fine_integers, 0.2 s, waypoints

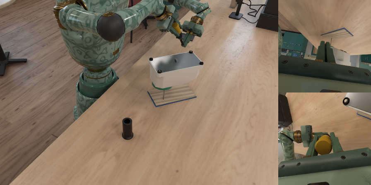R 484 63 263, 44 53 -73, 2 -81 -58, 32. L 493 160 143, -12 -75 -65, 99 -15 0, 2. Base. Camera 835 -935 786, -37 65 -66, 87 50 1
48394,6338,26297,-24594,1635,-5700,3183,49255,15999,14307,18612,15941,-8537,247,0,0,0

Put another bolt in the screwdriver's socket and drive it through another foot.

48355,6256,26330,-24586,1667,-5686,2184,49208,15691,14702,18460,15803,-8680,24,1,-21,1
